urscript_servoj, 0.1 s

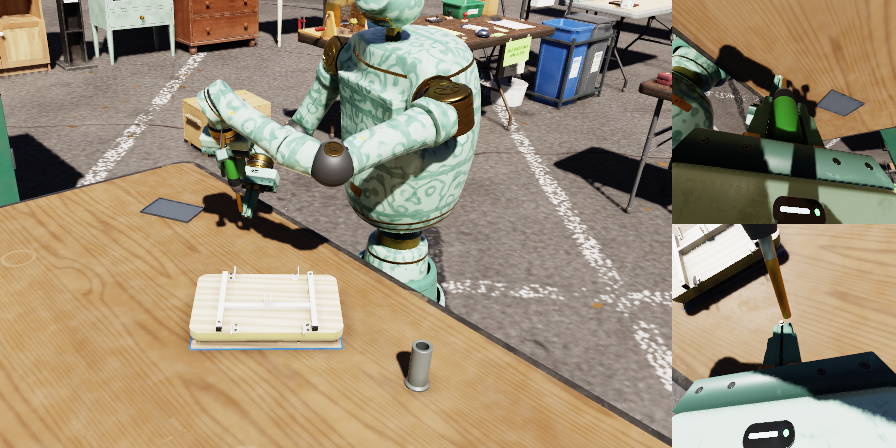R joints 18 31 -38 126 52 -72 -158, 432 -62 81, 48 58 -66, 76 -65 -2, 2. L joints 84 12 -67 80 132 -120 -20, 483 -16 219, -24 -28 -93, 79 -61 -2, 33. Torso joints 294. Base. Camera 963 1350 849, -43 -77 -47, -89 46 6
servoj([0.3195, 0.5483, -0.6591, 2.1933, 0.9064, -1.2512, -2.7624]) # right
rq_move(251) # right
servoj([1.4641, 0.2025, -1.1720, 1.3928, 2.3105, -2.0880, -0.3453]) # left
rq_move(178) # left
set_torso([0.294])
set_base([0.000, 0.000, 0.0000])

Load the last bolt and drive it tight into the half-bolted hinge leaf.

servoj([0.3192, 0.5494, -0.6588, 2.1932, 0.9079, -1.2518, -2.7621]) # right
rq_move(255) # right
servoj([1.4654, 0.2034, -1.1716, 1.3936, 2.3126, -2.0883, -0.3445]) # left
rq_move(201) # left
set_base([0.000, 0.000, 0.0001])
